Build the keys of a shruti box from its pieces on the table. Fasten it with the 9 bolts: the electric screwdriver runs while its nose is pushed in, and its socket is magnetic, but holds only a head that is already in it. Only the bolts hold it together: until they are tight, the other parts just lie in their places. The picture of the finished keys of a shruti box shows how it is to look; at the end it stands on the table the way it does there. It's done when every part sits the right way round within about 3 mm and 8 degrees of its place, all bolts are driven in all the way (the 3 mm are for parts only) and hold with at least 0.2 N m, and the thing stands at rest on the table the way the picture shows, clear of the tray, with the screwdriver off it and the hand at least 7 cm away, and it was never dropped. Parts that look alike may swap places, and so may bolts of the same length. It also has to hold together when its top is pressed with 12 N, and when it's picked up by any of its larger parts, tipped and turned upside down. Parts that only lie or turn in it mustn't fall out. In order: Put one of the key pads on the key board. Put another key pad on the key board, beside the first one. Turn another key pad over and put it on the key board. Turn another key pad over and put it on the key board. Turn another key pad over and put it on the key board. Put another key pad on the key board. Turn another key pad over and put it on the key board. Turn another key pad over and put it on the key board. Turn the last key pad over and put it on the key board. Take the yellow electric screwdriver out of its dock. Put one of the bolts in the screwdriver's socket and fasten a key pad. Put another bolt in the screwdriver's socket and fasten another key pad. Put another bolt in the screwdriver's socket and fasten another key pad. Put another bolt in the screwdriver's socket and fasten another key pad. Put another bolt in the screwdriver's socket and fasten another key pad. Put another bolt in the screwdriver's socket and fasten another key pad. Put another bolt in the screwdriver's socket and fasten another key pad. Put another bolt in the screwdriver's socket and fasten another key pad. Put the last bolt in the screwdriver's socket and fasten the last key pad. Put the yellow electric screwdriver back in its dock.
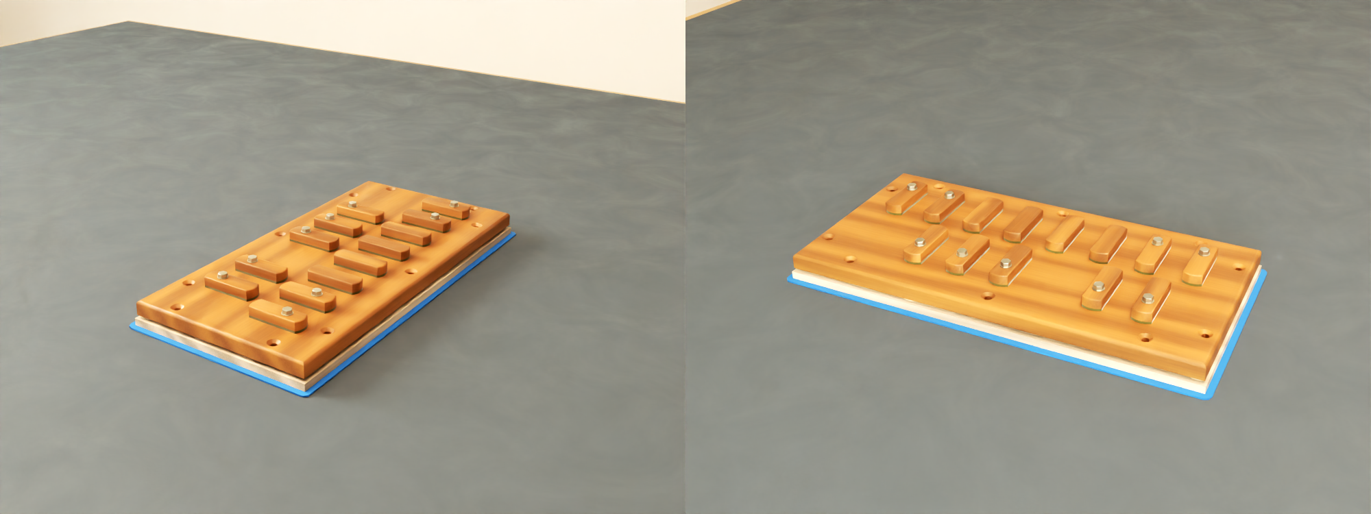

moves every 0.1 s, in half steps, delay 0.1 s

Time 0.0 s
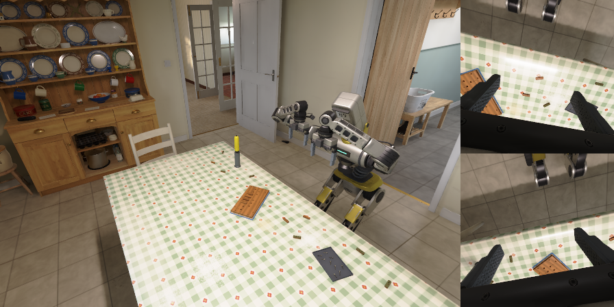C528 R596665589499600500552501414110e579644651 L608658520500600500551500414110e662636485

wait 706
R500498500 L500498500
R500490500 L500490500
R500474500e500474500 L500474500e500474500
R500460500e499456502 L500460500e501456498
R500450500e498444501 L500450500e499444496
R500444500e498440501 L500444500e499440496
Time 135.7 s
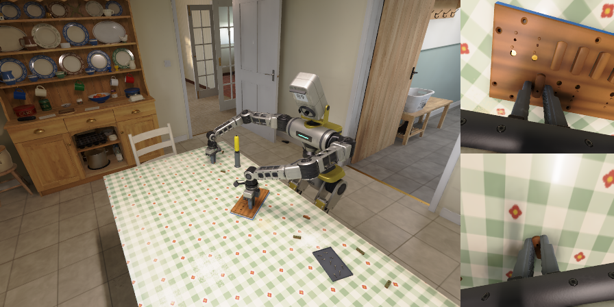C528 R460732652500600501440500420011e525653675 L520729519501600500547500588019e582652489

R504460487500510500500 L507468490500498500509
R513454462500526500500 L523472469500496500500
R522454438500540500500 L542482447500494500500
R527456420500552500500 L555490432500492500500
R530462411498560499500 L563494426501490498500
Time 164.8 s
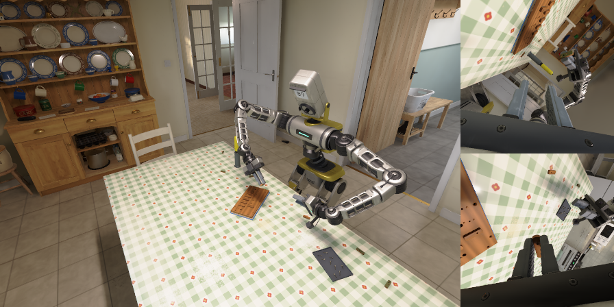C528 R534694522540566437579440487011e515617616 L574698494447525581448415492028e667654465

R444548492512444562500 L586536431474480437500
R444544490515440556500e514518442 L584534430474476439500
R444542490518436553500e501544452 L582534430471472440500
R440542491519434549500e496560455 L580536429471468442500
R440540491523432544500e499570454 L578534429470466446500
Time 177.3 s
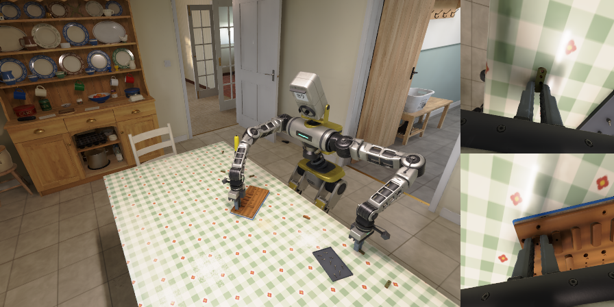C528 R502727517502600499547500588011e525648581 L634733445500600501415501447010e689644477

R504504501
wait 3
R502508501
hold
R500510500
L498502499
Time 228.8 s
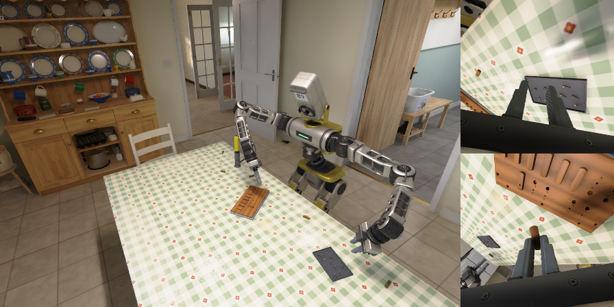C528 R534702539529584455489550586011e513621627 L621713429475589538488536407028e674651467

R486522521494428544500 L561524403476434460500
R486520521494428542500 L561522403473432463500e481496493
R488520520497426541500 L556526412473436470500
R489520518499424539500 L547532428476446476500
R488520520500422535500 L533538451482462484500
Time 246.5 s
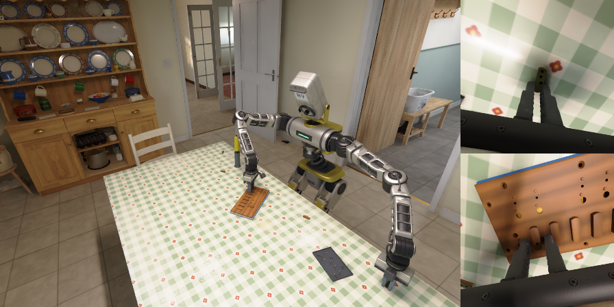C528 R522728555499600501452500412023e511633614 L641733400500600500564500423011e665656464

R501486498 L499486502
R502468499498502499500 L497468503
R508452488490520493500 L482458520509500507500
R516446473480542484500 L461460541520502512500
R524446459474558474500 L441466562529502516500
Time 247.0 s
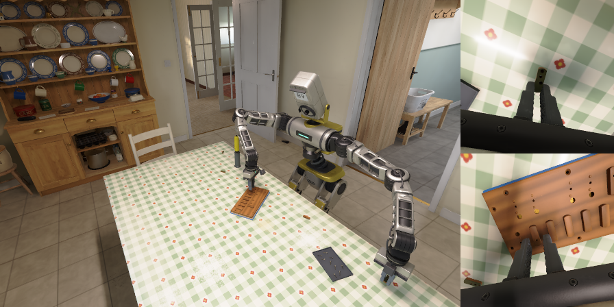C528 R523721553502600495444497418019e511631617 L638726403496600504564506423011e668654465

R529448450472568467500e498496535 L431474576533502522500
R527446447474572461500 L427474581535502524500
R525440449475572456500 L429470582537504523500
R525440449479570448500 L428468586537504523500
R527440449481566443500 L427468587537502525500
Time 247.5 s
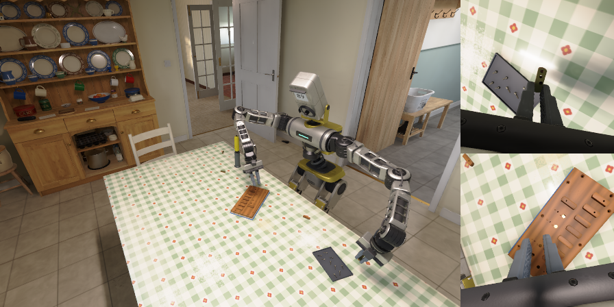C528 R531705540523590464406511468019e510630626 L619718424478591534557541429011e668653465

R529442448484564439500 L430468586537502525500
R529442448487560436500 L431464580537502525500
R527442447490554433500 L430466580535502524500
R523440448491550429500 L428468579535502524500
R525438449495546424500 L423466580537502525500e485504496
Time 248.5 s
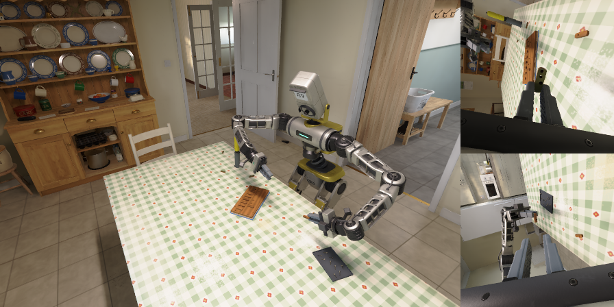C528 R545678513551536421478593528019e508645627 L580698467449535579523594474011e664657464

R514506479 L431466574535500524500
L430468572535500524500
L430464572534500526500
L430460572534500526500e454532500
R502500501 L434460571535498524500
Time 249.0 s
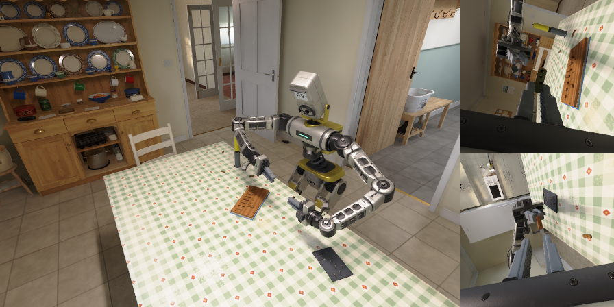C528 R548678510551534421481594529019e508647623 L560688487446495584499600505011e654665463

L439464568533498524500
L449472554526498518500
L462478537519500514500
L478488519510500507500
hold
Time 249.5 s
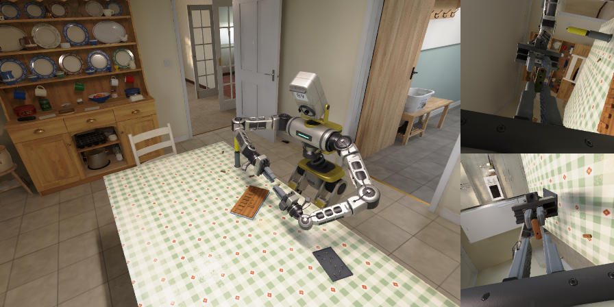C528 R548678510551534421481594528019e508647623 L547680501449466579482594529011e642675465

hold
hold
hold
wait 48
R502504494500502500500
R506506485
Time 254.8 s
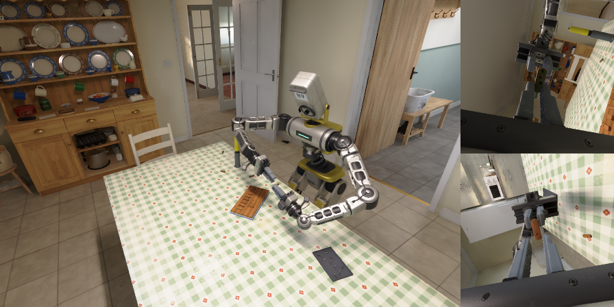C528 R548678509551534421481594528019e508647623 L546680501449466579482594529011e642675465

R510508480502502499500
R512510480502502499500
R509510482
R509508484
R505506489
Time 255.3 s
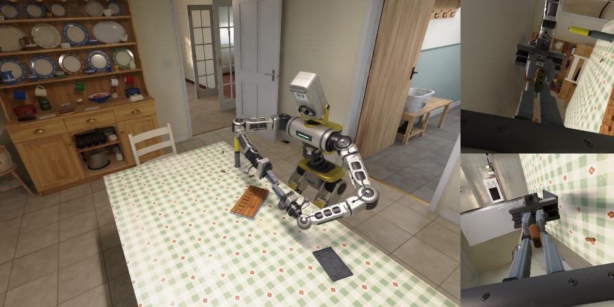C528 R551681504550535420482594530019e509647618 L546680501449466579482594529011e642675465

R503502497500500500481
R500500500
hold
hold
L500500500499500502517
hold
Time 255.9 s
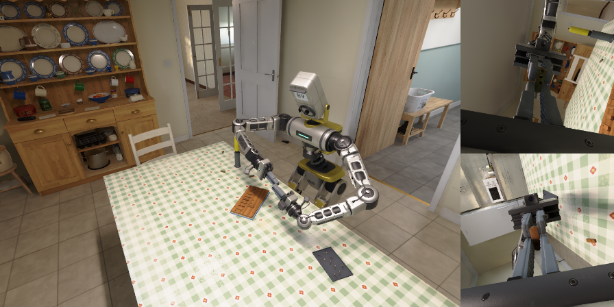C528 R551681504550535420482594529011e509647616 L546681501449466579482594529011e642675465

L500500500
hold
L501500498
L510506486
R499500502 L520514472
R493498509499500502500 L532522453
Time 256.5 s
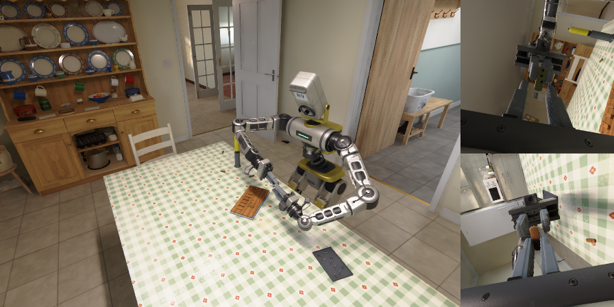C528 R551681504550535420482594530011e509647616 L548681499449466579481594529028e642675465

R486498521500498508500 L538526440
R483512539500488529500 L535524441
R479530552501478554500 L528518454
R476542562503468569500 L516510473
R475550566504462574500
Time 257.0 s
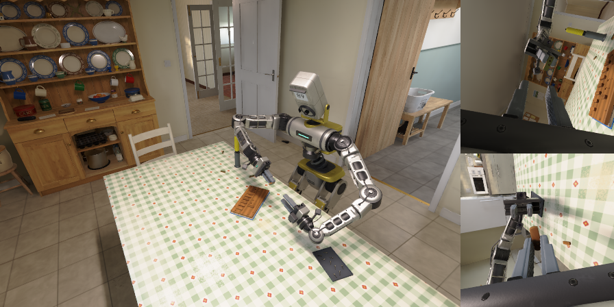C528 R547685513546548426453585526011e509642621 L556687486449466579481594529028e645675465

R476552568506456573500e508448515
R475552568508452569500
R473550567511446565500
R471548567514442562500e508470502
R471546567515440558500
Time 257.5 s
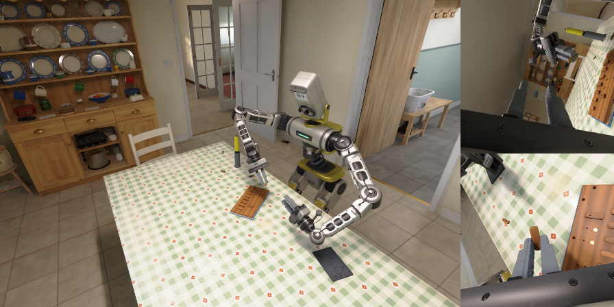C528 R539699531533579448407536495011e510630626 L557687485449466579481594529028e645675465

R473546567516438554500
R470546568519434549500
R470544568523432544500
R470542568526430539500e505486481
R470540568529430535500
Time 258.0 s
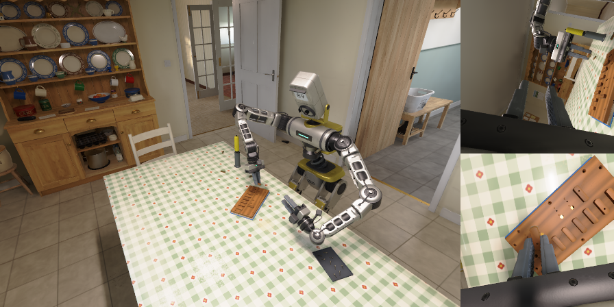C528 R531711550514597478419498441011e512626625 L556687485449466579481594529028e645675465

R475542557525438528500e498512485
R484546543522452519500
R490546526514472510500e490538491
R497540512505488504500e488544499
R499524504502498501500
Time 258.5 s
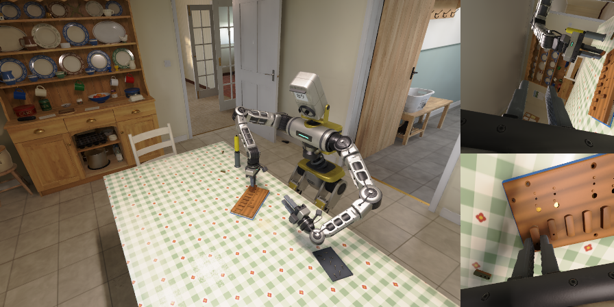C528 R526723561500600500452500412011e511629621 L557687485449465579481594529028e645676465

R500508500
hold
hold
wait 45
R500502500
R498506499
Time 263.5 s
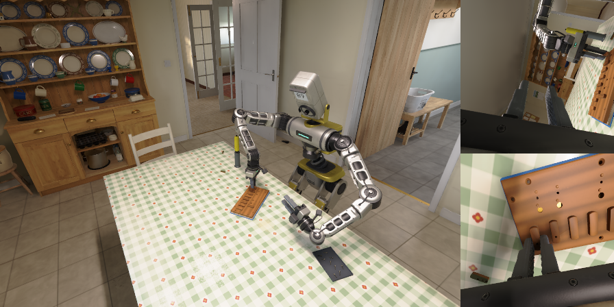C528 R526725562500600500453500412011e510633621 L556687485449466579481594529028e645675465

R498510499
R498510499
R498508501
R498506501
R498506501
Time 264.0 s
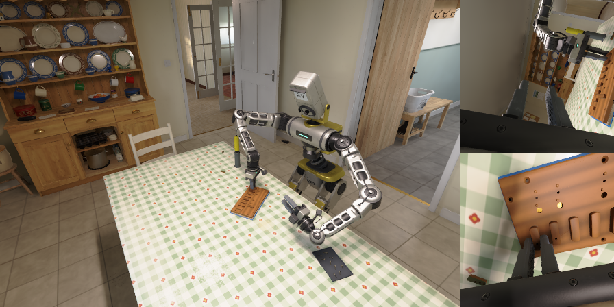C528 R526727562500600500453500412011e510634620 L556687485449466579481594529028e645675465

R498508499
L500500500
hold
hold
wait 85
R496506501499500502514
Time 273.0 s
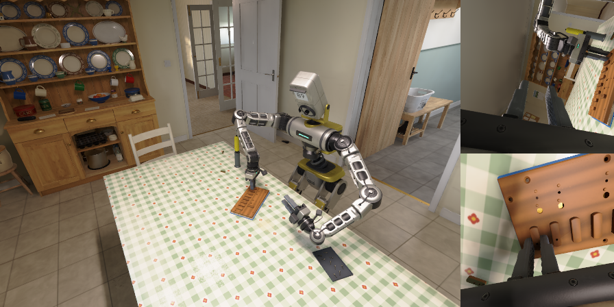C528 R526728562500600500453500412011e510634620 L557687485449466579481594529028e645675465

R496506501499500502508
hold
hold
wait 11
R500498500 L500498500
R500490500 L500488500e501486498
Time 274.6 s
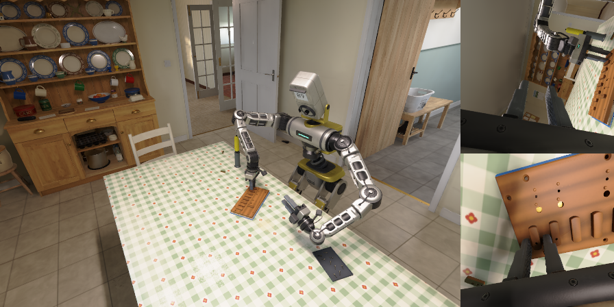C528 R525728562500600500453500412019e510635620 L557687485449466579481594529028e645675465

R500474500 L500474500e501472498
R500460500e499462502 L500460500e500458500
R501450498e498450499 L500450500e499448502
R501442498e499442498 L500442500e499440502
R500436500e498436499 L500438500e499436504
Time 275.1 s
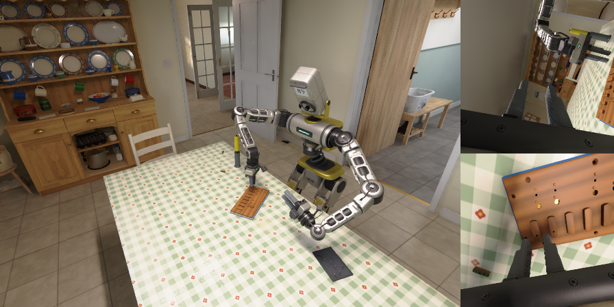C528 R525720562500600500453500412019e510627621 L556678485449465579481594529028e645667464

R500436500e498434499 L500436500e498434506
R500440500e496438499 L500438500e498436508
R500446500e494444498 L500446500e497442510
R499456502e492454498 L500456500e497452512
R500468500e490466497 L500468500e496466513
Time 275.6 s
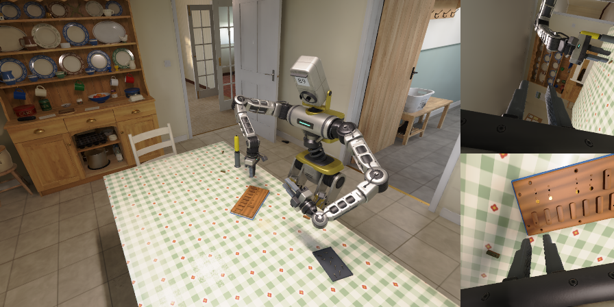C528 R525703562499600500453500412019e511610621 L556662485449465579481594529028e645650463

R500484500 L500484500e496482513
hold
hold
hold
hold
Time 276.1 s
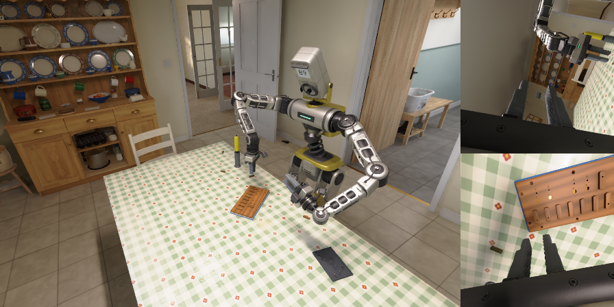C528 R525699562500600500453500412019e510605620 L556658486449466579481594529028e645646464

hold
hold
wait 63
L502502501495498503500
L505508504485494508500
L508518509472490519500
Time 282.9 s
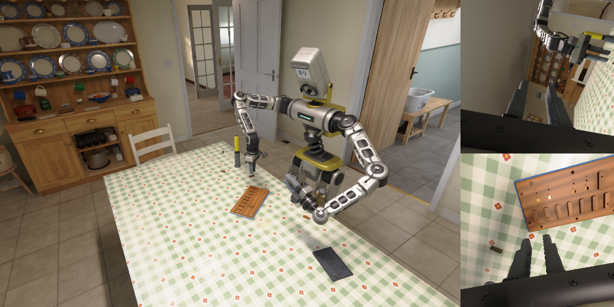C528 R525699562500600500453500412019e510605620 L557658486449466579480594528028e645646464

L511530512451486532500
L514538510438486543500
L518540511432488547500
L517540513431492547500
L517538513430496549500
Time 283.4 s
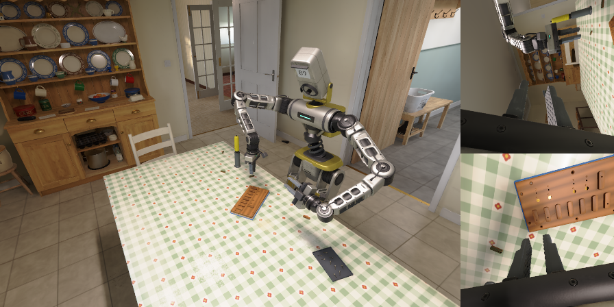C528 R525699562500600500453500412019e510605620 L560666489447487584451585482028e651644464

L517538513430502549500
L518540511431508547500
L520542510431512547500
L520542510432516547500
L520540512433522545500
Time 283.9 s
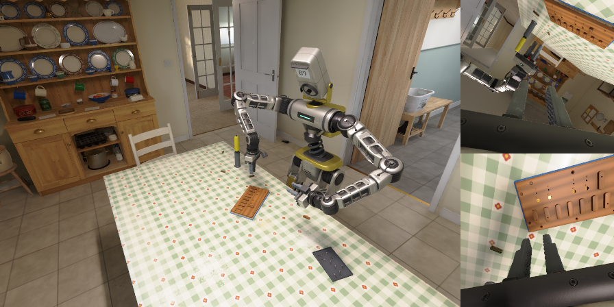C528 R525699562500600500453500412019e510605620 L565677492448519583422529444028e658640464

L520540512434526544500
L520540510434530542500
L521540508435534540500
L521540508437540538500
L521540508438544536500
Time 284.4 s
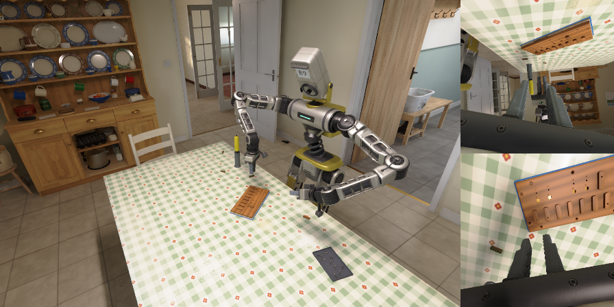C528 R525699562500600500453500412019e510605620 L570689495454549574412465469028e662637465

L523540508440548535500
L521538508441552531500
L521538506442554527500
L521536506445556526500
L523536507448560523500
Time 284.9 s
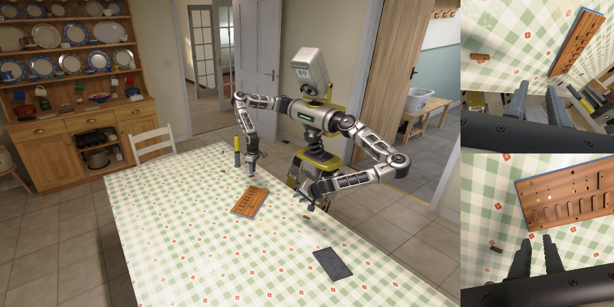C528 R525699562500600500453500412019e510605620 L576700497466574558429439536028e663636465

L522536504449564517500e487500496
L520536504450566515500
L520536504453570512500
L522538502457572506500
L522536504460572503500
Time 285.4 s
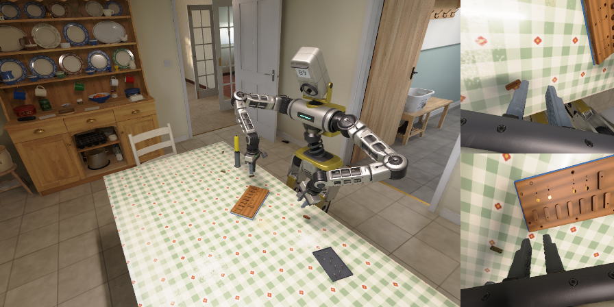C528 R525699562500600500453500412019e510605620 L582709498481592535480462590028e660637464

L523534507461572499500
L524532505462574495500
L522532502467572493500
L518536503476560491500
L513538504483544493500e470516502
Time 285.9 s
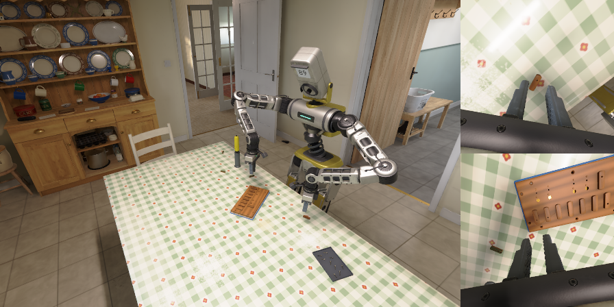C528 R525699562499600500453500412019e510605620 L588719499497600508545494589028e652643464

L510538503491524495500
L506532502
L504518501500502500500
L502504501500500500500
hold
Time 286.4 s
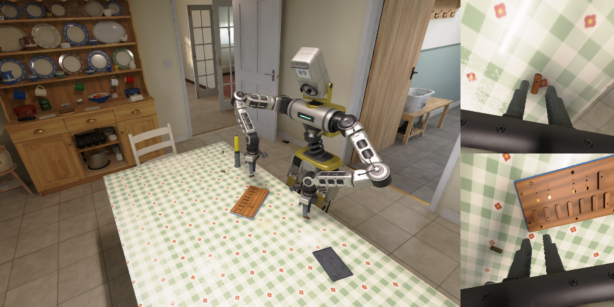C528 R525699562499600500453500412019e510605620 L590727500501600500564499577028e648647465

hold
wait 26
L498502499
L496514501
L493524502500502500500
L493528502
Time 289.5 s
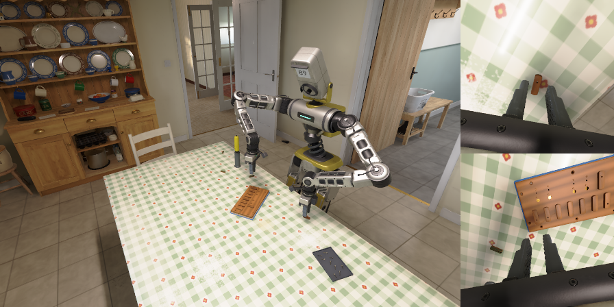C528 R525699562499600500453500412019e510605620 L590728500502600500563499577028e647647465

L496524501
L500514500
hold
hold
L500500500500500500472
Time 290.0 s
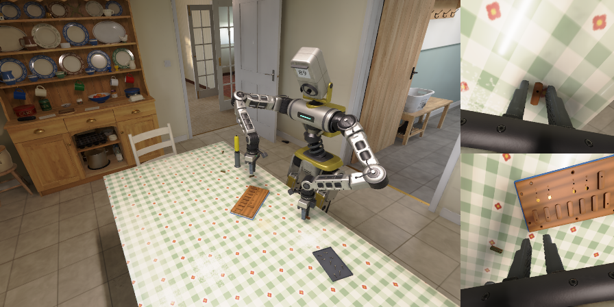C528 R525699562499600500453500412019e510605620 L589733500502600500564499577028e646650466

hold
hold
hold
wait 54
R500500500500500500509
R500504506500510500500e497510510 L498488499
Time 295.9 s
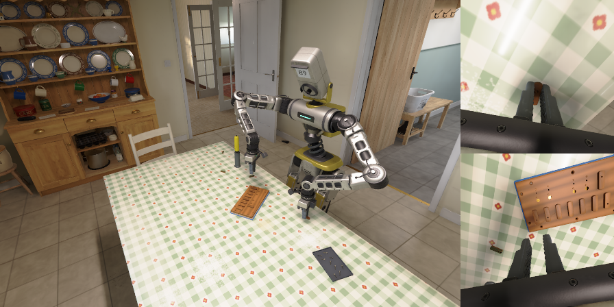C528 R525699562500600500453500412020e510605620 L589733500502600500564499577011e646650466

R502508515500526500500e493522523 L498474499500502500500
R504514530500550500500 L489468509500518500500
R506522543500570500500e493532548 L476470520500540500500
R508528552500582500500 L462478533500560500500
R508530554498586499500 L449486540500574500500
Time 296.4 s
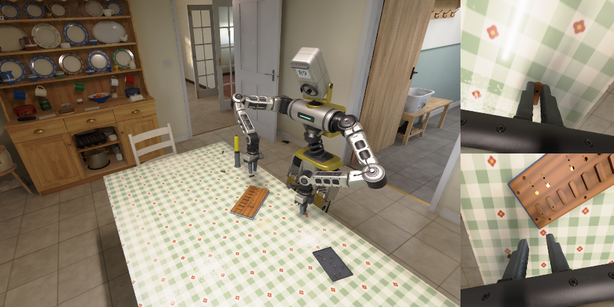C528 R526703569500600500421500439028e509610627 L585727503501600500578499562011e644648465

R508528552498586499500e500536558 L446492545500582500500
R508526554501586498500e504546566 L450494546500584500500
R507526556501588498500 L447496547500584500500
R509528555500588500500 L447496547500584500500
R508526552500586500500 L446492545500584500500
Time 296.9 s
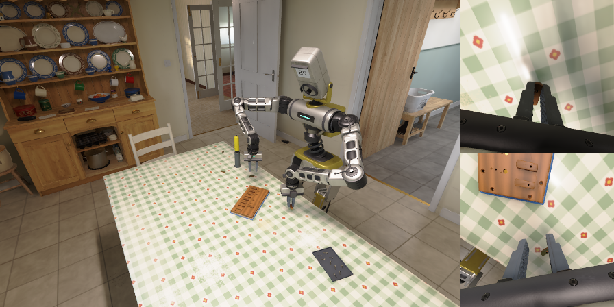C528 R528710584500600499401500516028e509620643 L571725515501600499600499490011e625650468

R507528556500586500500 L448492543500584500500
R507528556500586500500e519520551 L446492543502584501500
R508530554500586500500 L446492545502584501500e431484530
R505532547500578500500e521520543 L446492545500584500500
R505536541501564498500 L444492544499586502500
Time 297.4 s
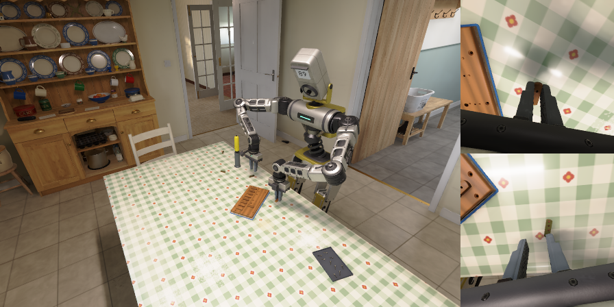C528 R530718598499600499442501582028e514626658 L557722527501600500563499422011e606649475

R504540528502542499500 L446498543500586500500
R501538513500520500500 L445494540500584500500
R499528504500506500500 L447492541500584500500
L448490543500584500500
L454498539501574502500
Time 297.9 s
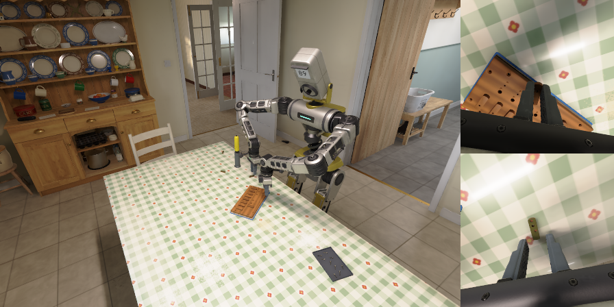C528 R531727604500600500466500594028e517632662 L542721538501600500489500401011e590645487

R501500498 L463510529501558502500
L476520518500536500500
R500500500 L488530511500516500500
L498524506
L502510501500502500500
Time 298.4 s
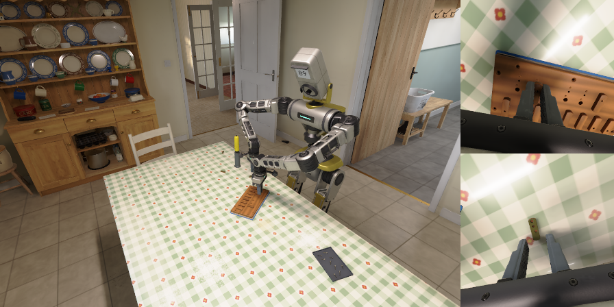C528 R531727604500600499466500594028e517632661 L535725544501600500453501412011e583645496

hold
hold
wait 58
R500502500 L500502500
R502512501 L498504499499500502500
R502522499 L498506501
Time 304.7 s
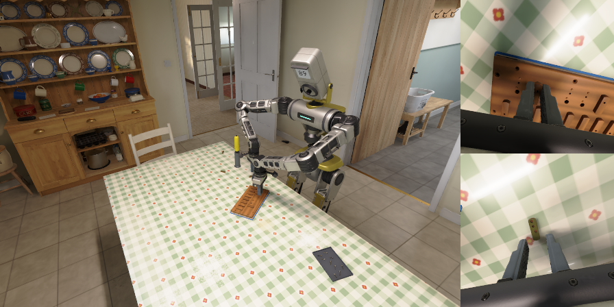C528 R531727604500600499466500594028e517632661 L535726544501600500453500412011e583646497

R502524499e502520494 L498506501
R501520498 L499506502
R502512499 L499508502
R501504498 L500508500
L501508498
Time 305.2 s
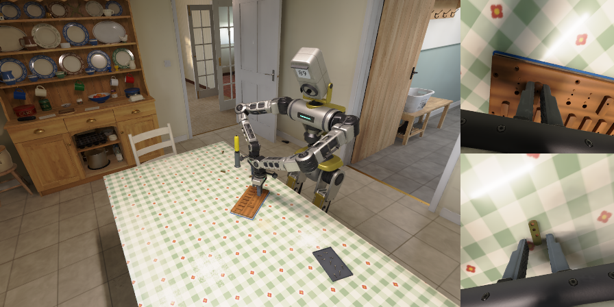C528 R531732603500600500466500594028e517635660 L535728545500600500453500412011e583647497

L502506499
hold
L501504498
L501504498500500500500
R500500500500500500472
hold
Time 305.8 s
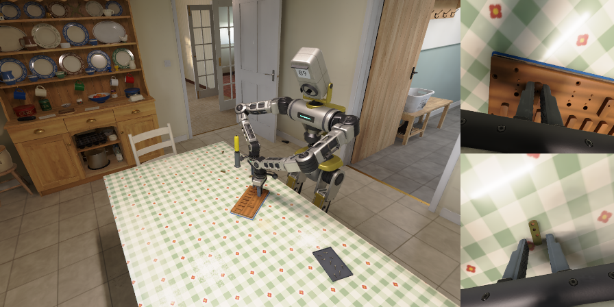C528 R531732603500600499466501594028e517635660 L535729545499600500453500412011e583647497

hold
hold
hold
hold
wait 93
L501504498500500500515
